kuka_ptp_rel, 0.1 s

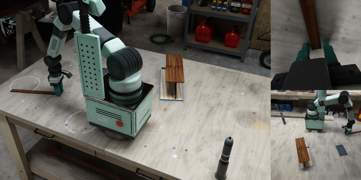R joints -72 62 10 94 -22 25 -13, 90 466 15, 0 0 -100, 94 34 0, 37. Camera -927 -554 1003, 72 37 -58, 45 -89 -1

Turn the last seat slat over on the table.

PTP_REL {A1 0.00, A2 0.16, A3 -0.06, A4 -0.01, A5 -0.04, A6 -0.15, A7 0.01}
